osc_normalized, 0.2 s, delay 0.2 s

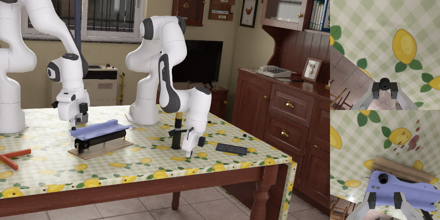R 417 -124 142, -1 12 -99, -72 69 9, 30. L 663 308 53, 0 -10 -99, -71 70 -7, 19. Camera 2086 -572 699, -85 45 -27, 44 89 9

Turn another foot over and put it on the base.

[0.070, 0.074, 0.105, 0.312, 0.002, 0.005, 0.24, -0.079, -0.217, 0.144, -0.262, 0.008, 0.004, 1.00]
